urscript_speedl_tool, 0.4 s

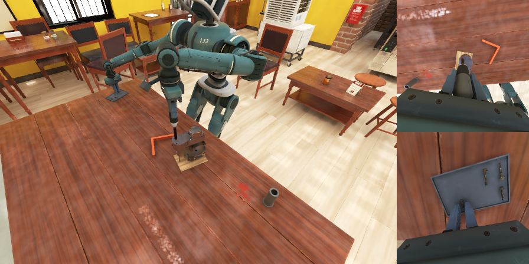R -636 748 1228, 1 100 0, -56 0 -83, 12. L -95 414 534, -2 100 -1, -37 0 93, 30. Base. Camera 766, 0 70 72, 100 -1 0

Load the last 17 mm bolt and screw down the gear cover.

speedl(in_tool([0.000, 0.001, 0.005, 0.00, 0.00, 0.00]), a=5) # right
rq_move(228) # right
speedl(in_tool([0.000, 0.000, 0.000, 0.00, 0.00, 0.00]), a=5) # left
rq_move(254) # left
set_base([0.000, 0.000, 0.000])
